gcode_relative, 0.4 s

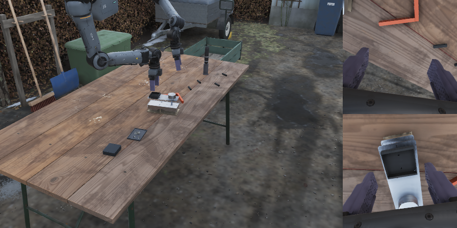R 304 88 168, 0 0 -100, 2 100 0, 76. L 413 289 240, 18 3 -98, -18 98 0, 94. Base. Camera 830 -1661 975, -20 85 -48, 97 23 0

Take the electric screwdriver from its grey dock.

T2 G91 G1 X-4.6 Y18.6 Z1.9 A-0.1 B0.5 C2.0 S90.0
